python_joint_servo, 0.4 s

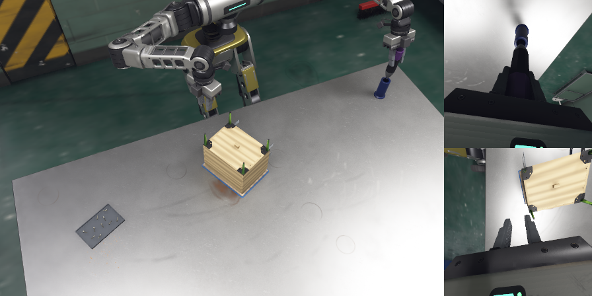R joints 114 65 -95 107 -76 103 -64, 399 -310 1054, 0 -1 -100, 96 27 0, 26. L joints 93 66 -90 72 90 -76 0, 538 474 966, 30 -2 -95, 10 100 1, 34. Torso joints 387. Base. Camera 1235 -743 2148, -49 29 -82, 52 85 -1
right.servo_j([1.981, 1.143, -1.661, 1.866, -1.327, 1.791, -1.109])
right.gripper.move(0.026)
left.servo_j([1.624, 1.156, -1.564, 1.250, 1.573, -1.320, -0.006])
left.gripper.move(0.034)
torso.move(0.387)
base.move(0.000, 0.000, 0.000)

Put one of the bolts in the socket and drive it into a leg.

right.servo_j([1.982, 1.144, -1.661, 1.866, -1.326, 1.792, -1.109])
left.servo_j([1.752, 1.112, -1.491, 1.199, 1.562, -1.515, -0.021])
left.gripper.move(0.024)
